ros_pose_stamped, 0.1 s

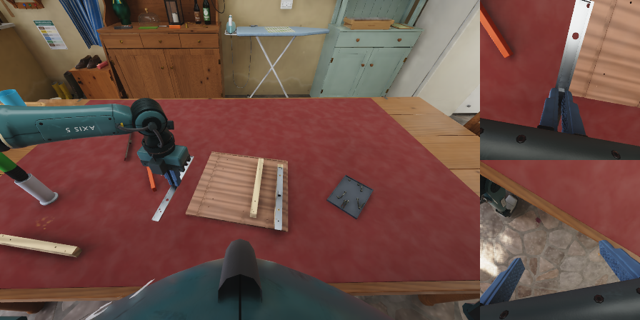R 171 -490 91, 2 -2 -100, 70 -72 3, 110. L 444 186 109, 0 -1 -100, -20 -98 1, 7. Base. Head 0 45. Camera 111 0 524, 71 0 -71, 0 -100 0
right_pose: {position: {x: 0.1712, y: -0.4899, z: 0.0913}, orientation: {x: 0.926, y: 0.376, z: 0.005, w: 0.012}}
right_gripper: {position: 0.1098}
left_pose: {position: {x: 0.4436, y: 0.1864, z: 0.1092}, orientation: {x: 0.995, y: -0.101, z: 0.001, w: 0.003}}
left_gripper: {position: 0.0070}
base: {forward: 0.0000, left: 0.0000, turn_left: 0.000}
head: {pan: 0.000, tilt: 0.784}

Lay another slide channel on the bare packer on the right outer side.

right_pose: {position: {x: 0.1712, y: -0.4900, z: 0.0912}, orientation: {x: 0.926, y: 0.377, z: 0.006, w: 0.011}}
left_pose: {position: {x: 0.4456, y: 0.1727, z: 0.1092}, orientation: {x: 0.995, y: -0.101, z: 0.001, w: 0.003}}
left_gripper: {position: 0.0000}
base: {forward: -0.0001, left: -0.0001, turn_left: 0.000}
head: {pan: 0.003, tilt: 0.784}
